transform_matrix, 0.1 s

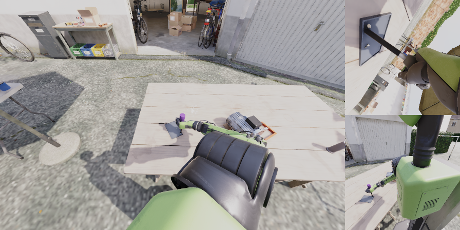R 424 -487 126, 91 -41 -12, 39 91 -15, 0, tips 22 61 119, 15 63 125, 6 39 72, -9 34 65. Base. Head -48 50. Camera 102 -58 792, 43 -48 -77, -74 -67 0
matrix: -0.171 0.389 0.905 0.424 -0.093 0.908 -0.408 -0.487 -0.981 -0.154 -0.119 0.126; gripper: 0.000; thumb: 0.022 0.061 0.119; index: 0.015 0.063 0.125; middle: 0.006 0.039 0.072; ring: -0.009 0.034 0.065
base: 0.000 0.000 0.000
head: -0.838 0.871

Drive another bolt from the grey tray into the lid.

matrix: -0.174 0.364 0.915 0.425 -0.091 0.919 -0.383 -0.476 -0.980 -0.150 -0.127 0.131; thumb: 0.016 0.081 0.106; index: 0.021 0.032 0.109; middle: 0.007 0.039 0.068; ring: -0.009 0.037 0.061
head: -0.836 0.872
